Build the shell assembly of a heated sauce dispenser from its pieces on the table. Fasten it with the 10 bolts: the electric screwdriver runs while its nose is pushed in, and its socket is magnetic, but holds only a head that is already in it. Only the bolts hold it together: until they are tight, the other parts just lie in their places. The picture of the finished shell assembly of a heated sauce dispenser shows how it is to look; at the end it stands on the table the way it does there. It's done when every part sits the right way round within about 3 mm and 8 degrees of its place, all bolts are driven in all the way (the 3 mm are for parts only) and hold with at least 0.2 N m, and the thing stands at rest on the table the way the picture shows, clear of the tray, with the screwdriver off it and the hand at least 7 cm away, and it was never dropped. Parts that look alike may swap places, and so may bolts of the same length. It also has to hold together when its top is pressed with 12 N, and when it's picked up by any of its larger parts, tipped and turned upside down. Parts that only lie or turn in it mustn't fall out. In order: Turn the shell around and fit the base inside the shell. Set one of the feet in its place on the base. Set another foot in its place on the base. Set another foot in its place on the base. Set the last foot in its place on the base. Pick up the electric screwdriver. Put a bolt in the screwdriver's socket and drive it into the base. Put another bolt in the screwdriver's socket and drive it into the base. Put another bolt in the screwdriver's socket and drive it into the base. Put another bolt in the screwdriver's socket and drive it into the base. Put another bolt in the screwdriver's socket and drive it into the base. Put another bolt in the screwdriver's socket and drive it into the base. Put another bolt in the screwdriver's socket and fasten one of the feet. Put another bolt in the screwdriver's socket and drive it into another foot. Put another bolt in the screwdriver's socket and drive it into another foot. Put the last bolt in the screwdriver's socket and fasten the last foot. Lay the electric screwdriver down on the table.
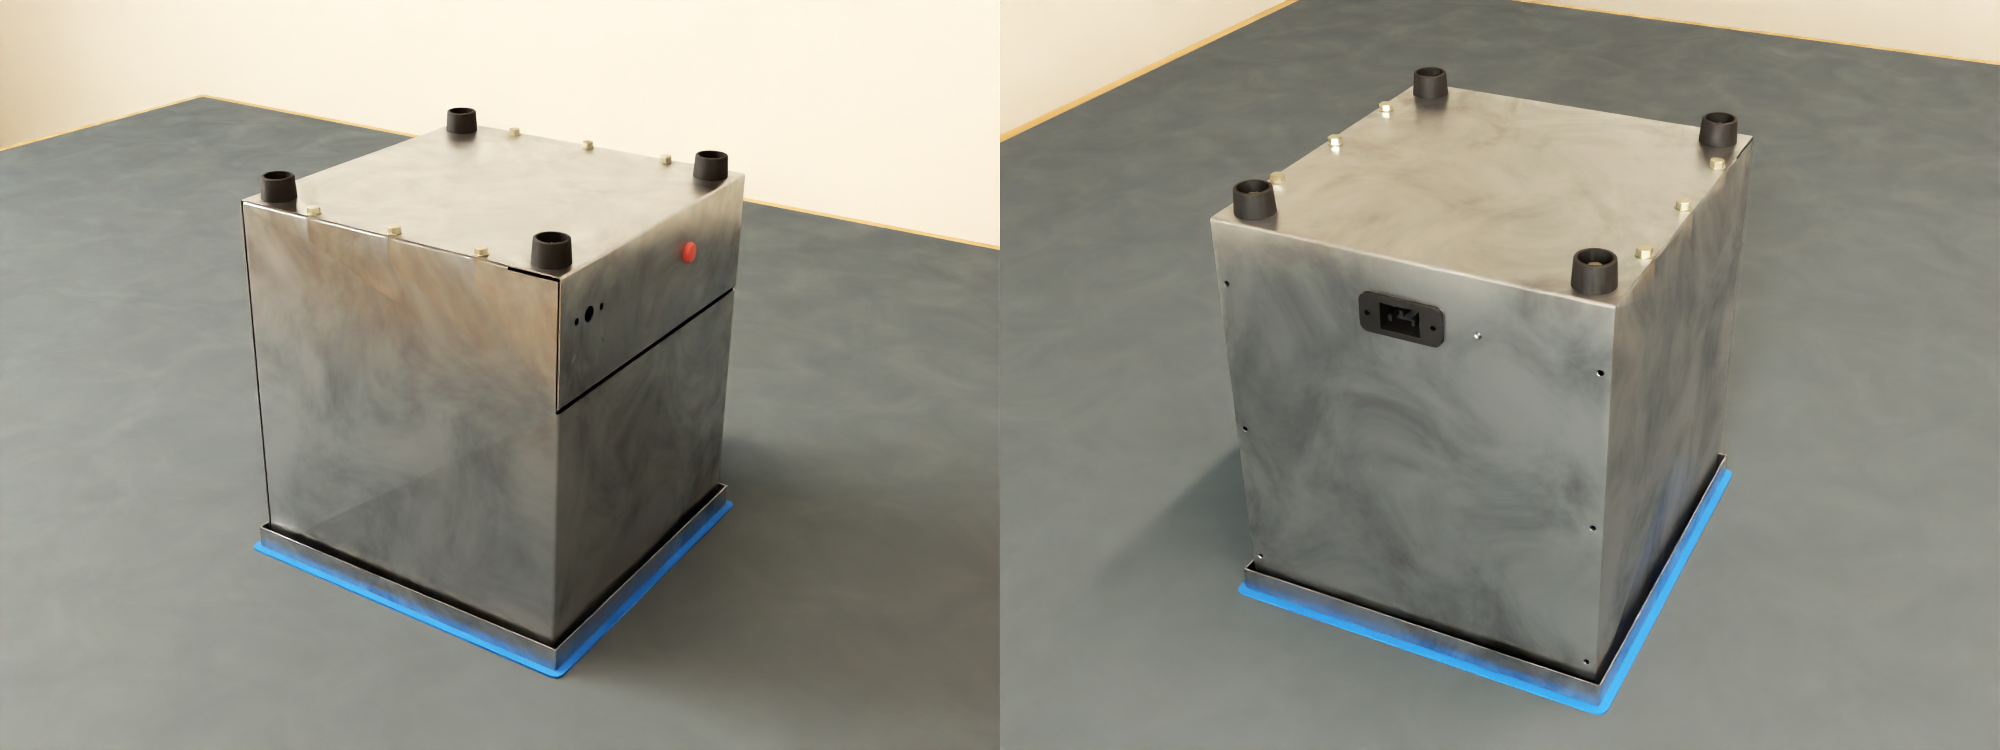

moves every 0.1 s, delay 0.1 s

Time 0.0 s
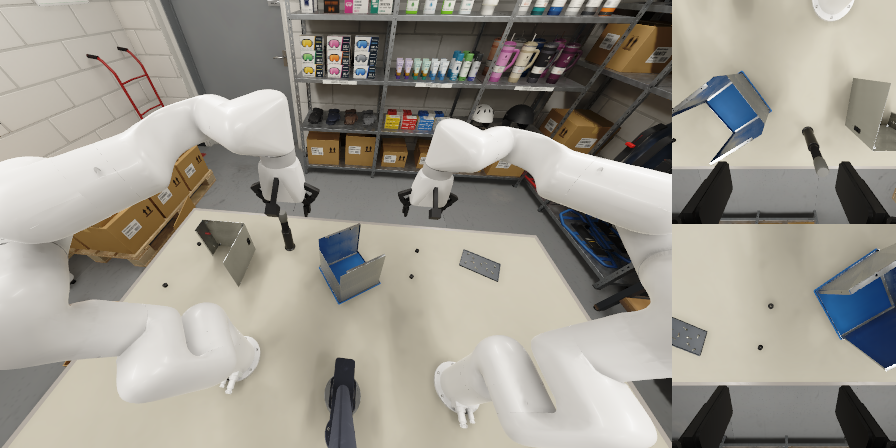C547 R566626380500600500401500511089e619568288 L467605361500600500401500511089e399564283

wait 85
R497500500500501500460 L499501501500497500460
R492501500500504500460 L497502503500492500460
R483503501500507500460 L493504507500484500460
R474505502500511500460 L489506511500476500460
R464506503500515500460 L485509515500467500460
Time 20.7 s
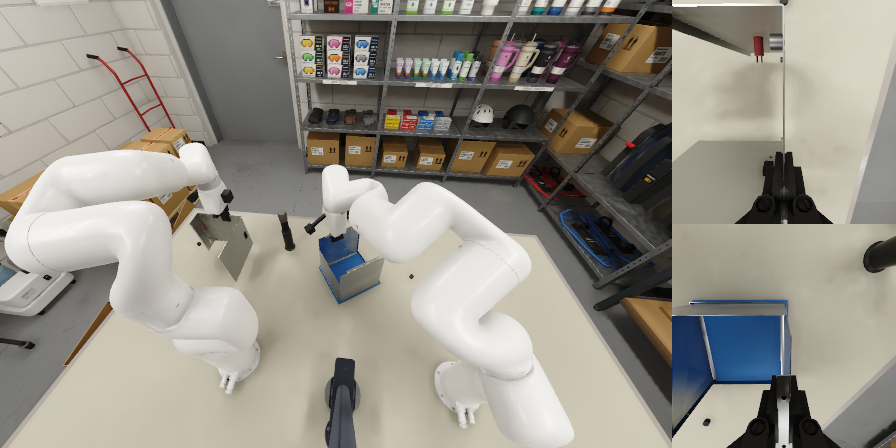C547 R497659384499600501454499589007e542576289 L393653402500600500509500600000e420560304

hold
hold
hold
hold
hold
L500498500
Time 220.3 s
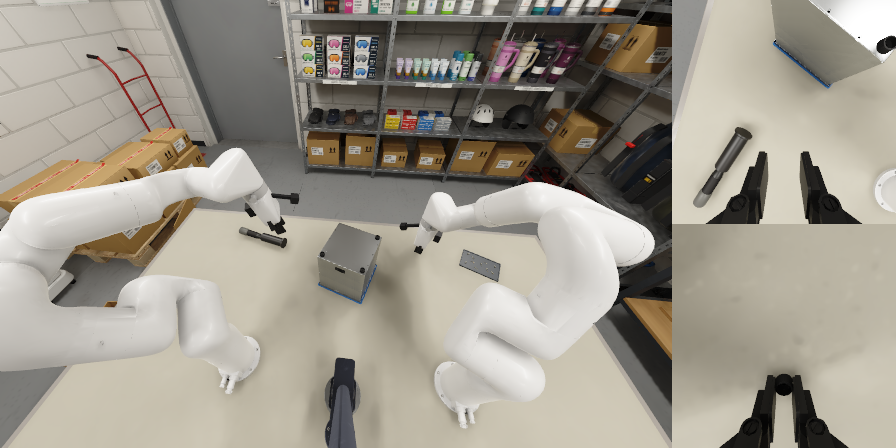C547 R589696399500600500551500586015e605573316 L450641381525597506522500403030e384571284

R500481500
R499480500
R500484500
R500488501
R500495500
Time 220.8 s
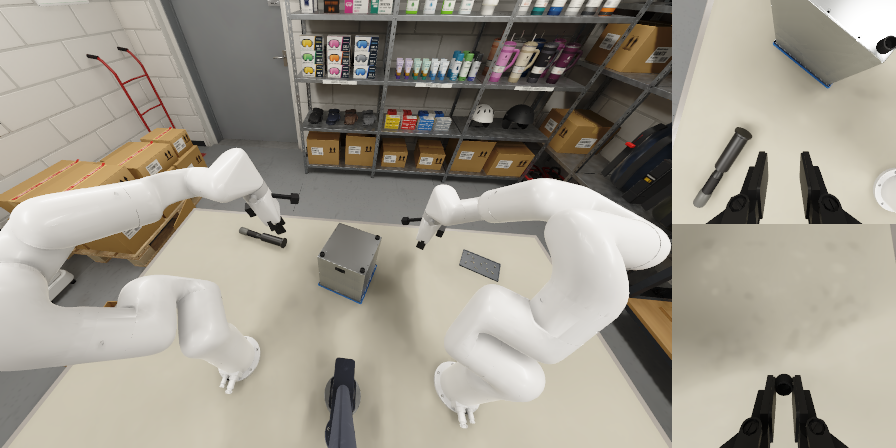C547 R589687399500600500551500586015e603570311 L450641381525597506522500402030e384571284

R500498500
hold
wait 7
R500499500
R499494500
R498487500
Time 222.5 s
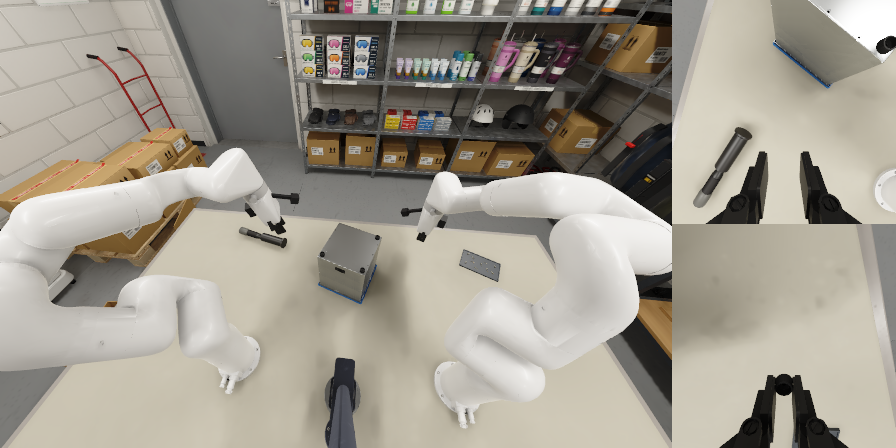C547 R584671399500600500547500588015e596564302 L450641381525597506522500402030e384571284

R476456499499491500500
R472458498499490500500
R469460498500490500500
R465466498500490500500
R462473499499491500500
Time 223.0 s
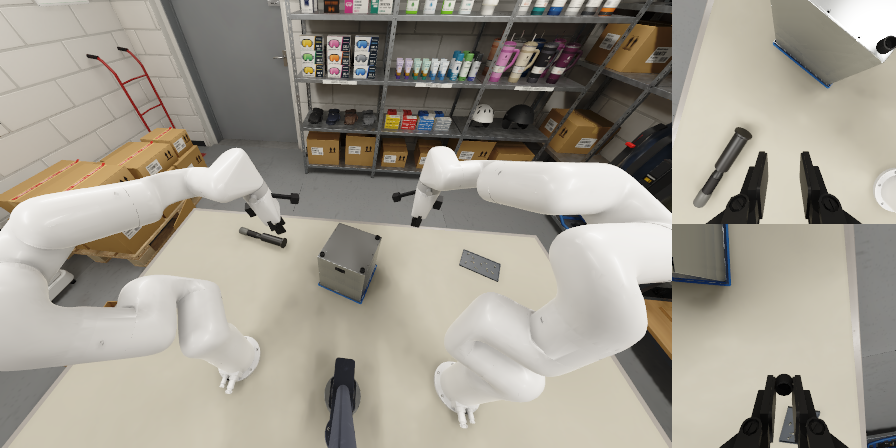C547 R572651398500600500533500594015e590562296 L450641381525597506522500402030e384571284

R458481498499491500500
R454489498499491500500e502503510
R450495497500490500500
R450498497500490500500
R449498497500490500500
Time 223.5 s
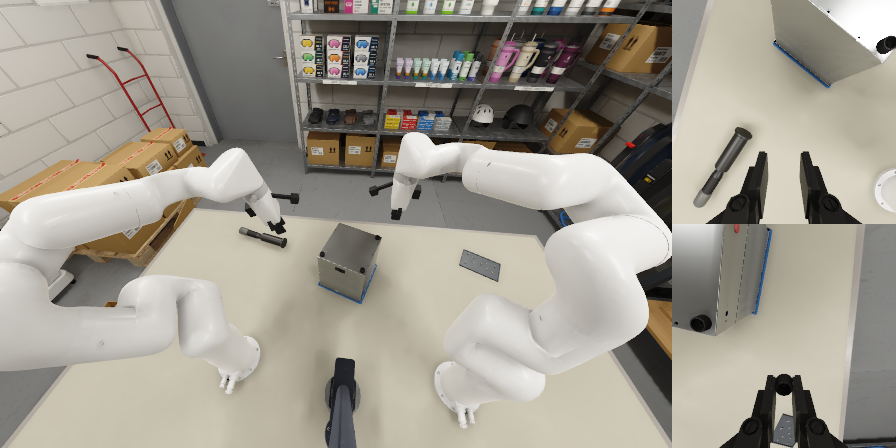C547 R550642397500600499517501599015e589563299 L450641381525597506522500402030e384571284

R451499497500491500500
R451497497500491501500
R450496497500491501500
R451495498501491500500
R453497498500492500500e490515526
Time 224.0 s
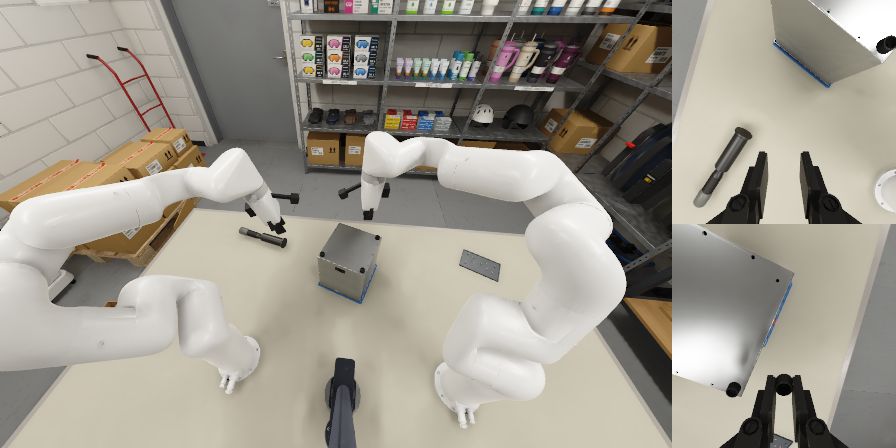C547 R524640395499600499500501600015e587567310 L450641381525597506522500403030e384571284

R459499498500494500500
R468503499500496500500
R477505499
R487506500
R495505500
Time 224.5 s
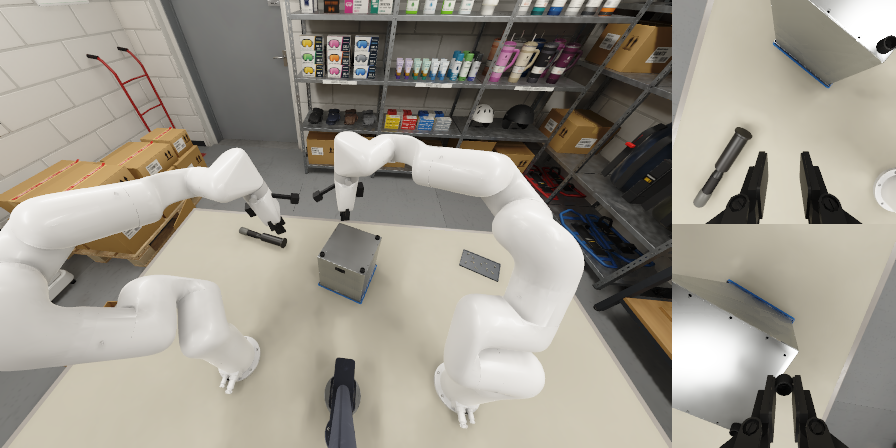C547 R505640394500600499490501600015e582573320 L450641381525597506522500403030e384571284

hold
R500500500
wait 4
R500501500
R500503500
R500506500
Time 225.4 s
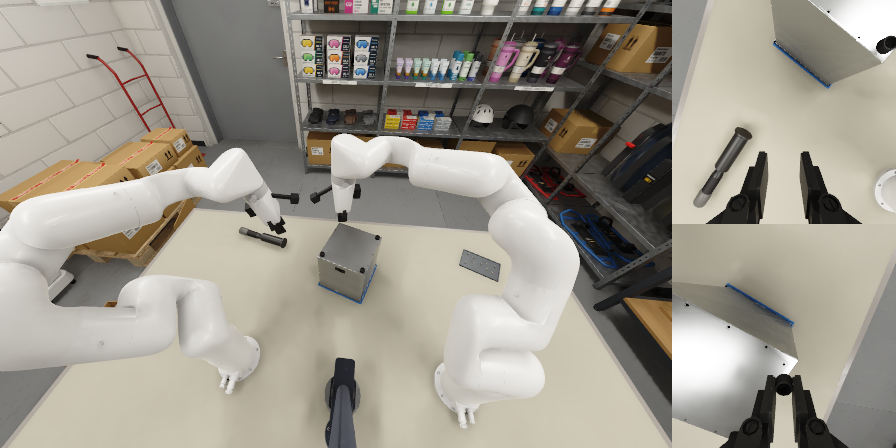C547 R504642394500600499490501600015e581574320 L450641381525597506522500403030e384571284

R500510500
R500512500
R500513500
R500510500
R501508500
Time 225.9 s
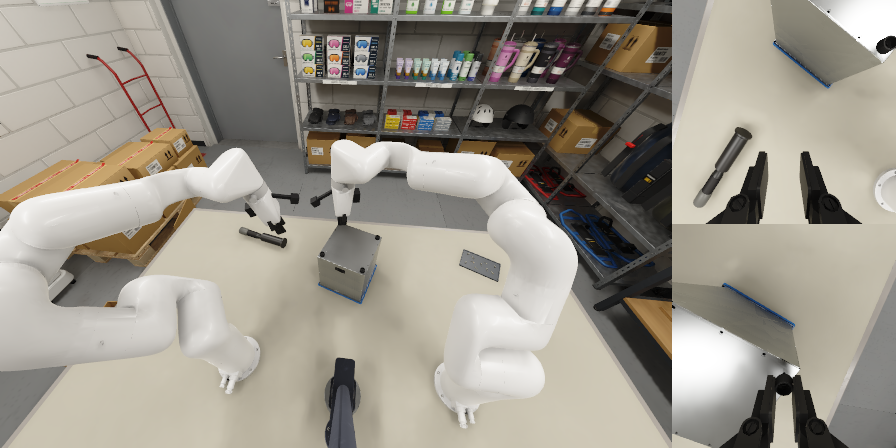C547 R504647394500600499490501600015e581575321 L450641381525597506522500403030e384571284

R500504501
R500503501
R500502500500500500515
R500500499
hold
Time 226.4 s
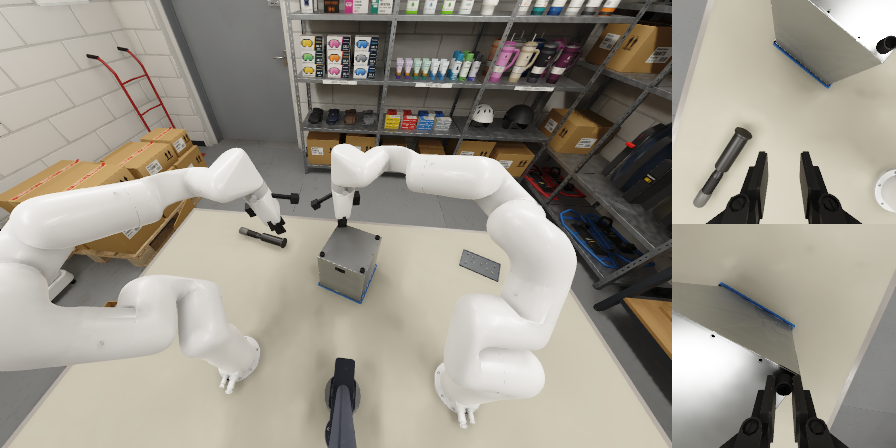C547 R504649394500600499490501600015e581575322 L450641381525597506522500403030e384571284

hold
hold
hold
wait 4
R500499500
R500495500
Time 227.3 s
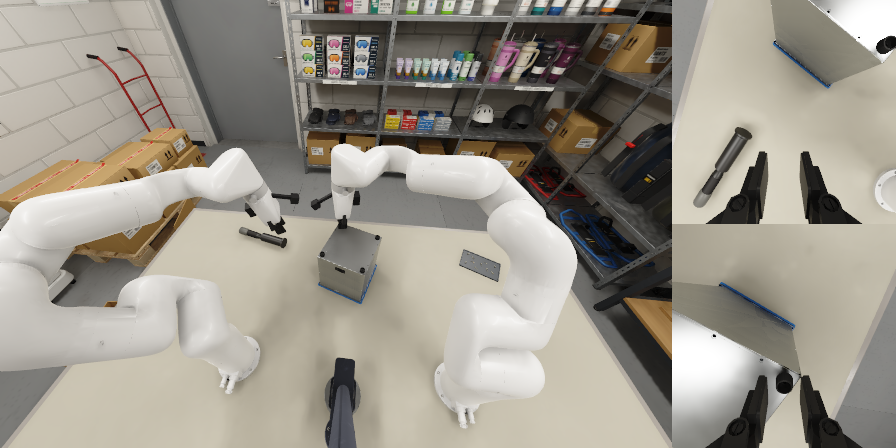C547 R504649394500600499490501600030e581575322 L450641381525597506522500403030e384571284

R500490500
R499485500
R500485500
R500487500
R500491500
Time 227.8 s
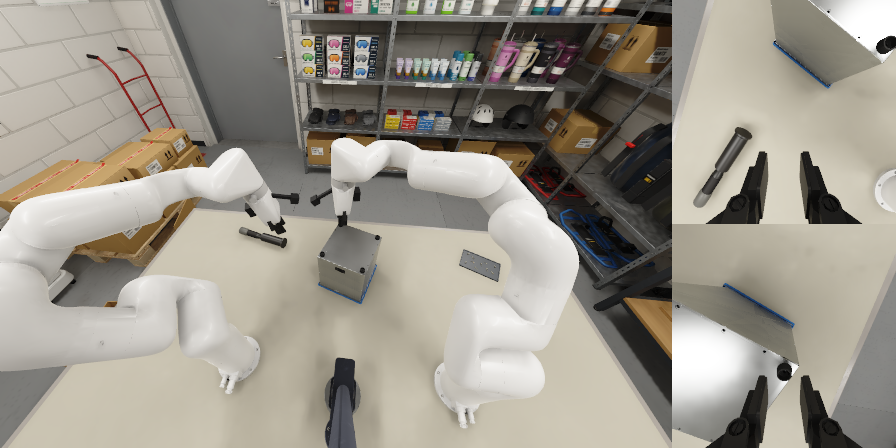C547 R504644394500600500490500600030e581574320 L450641381525597506522500402030e384571284

R500494500
hold
hold
hold
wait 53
L500502501499498500500
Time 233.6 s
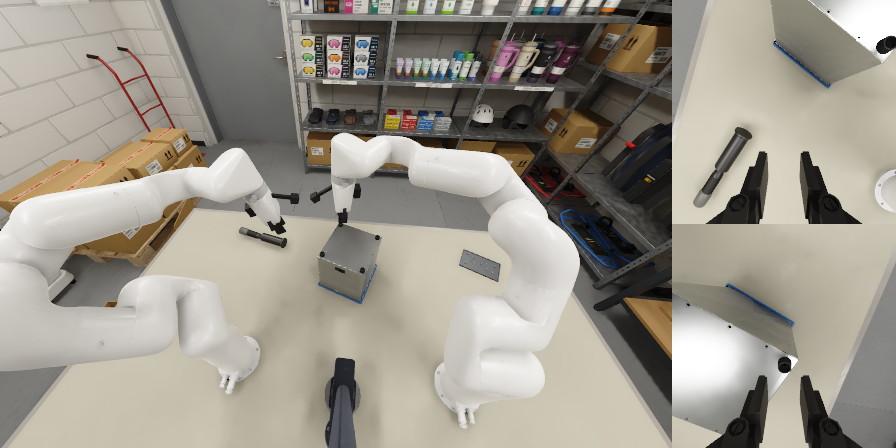C547 R504641394500600499490501600030e581574320 L450641381525597506522500403030e384571284

L500504503496494499500
L500507505493489497500e500498511
L500509507491483496500e497500515
L499513509488479496500e498500519
L499516510486475497500e501498523
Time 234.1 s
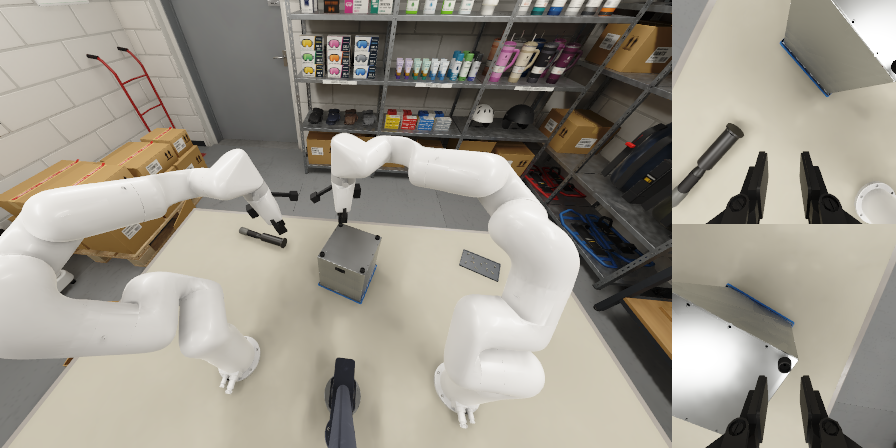C547 R504641394500600499490501600030e581574320 L450645383528596501540489409030e385571288

L497520512484470497500e502499525
L496523514482466499500e504499528
L492525516481464501500e506499529
L490526517480461503500e509499529
L486527517480459505500e511499527
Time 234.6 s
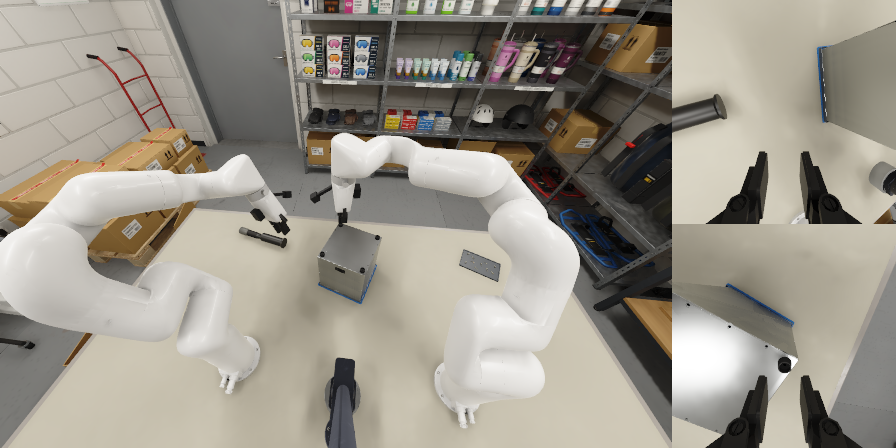C547 R504641394500600499490501600030e581574320 L448656390533594488581465453030e386570301

L483526519481457507500e513498525
L479524519482456508500e515498522
L477520520484457510500
L475516520486459511500
L474511521489460511500
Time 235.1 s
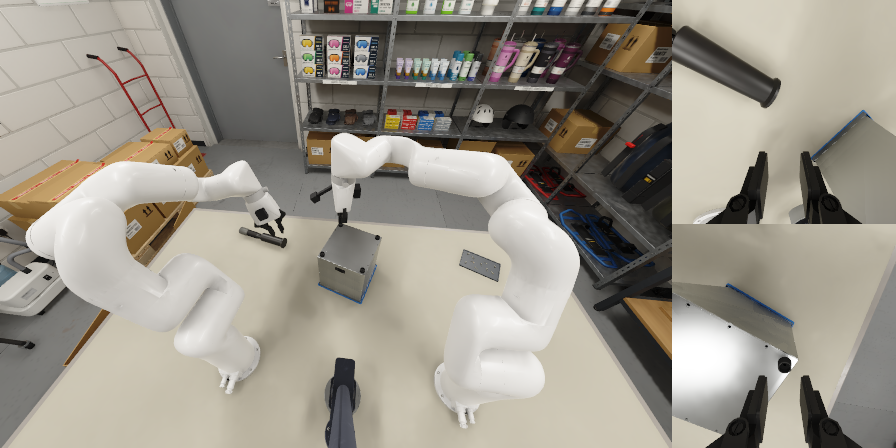C547 R504641394500600499490501600030e581574320 L438668400532593482591475534030e394569314

R500500500 L473507520492462510500e516497508
L475502518494465510500
L478498517495470509500e516496504
L479497515496473508500
L484496513498479506500e512497502
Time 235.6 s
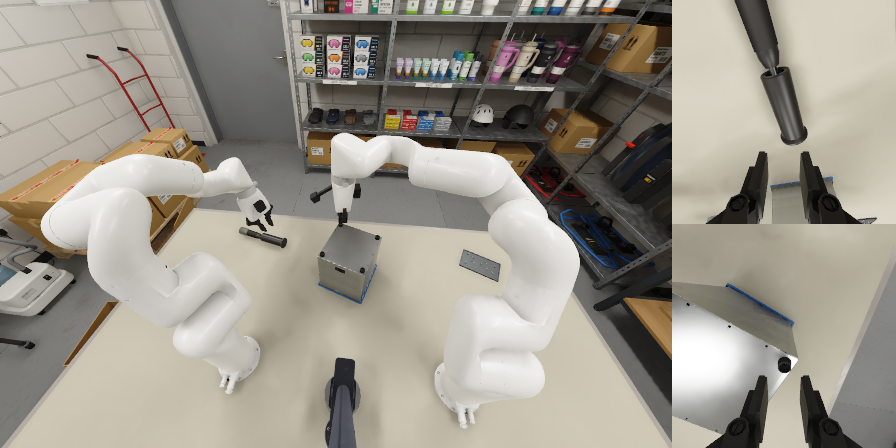C547 R504641394500600499490501600030e581574320 L425670409526596487555496583030e401568320

L487496510499483504500
L493496507500489503500
L495498503
hold
L500500500500500500500
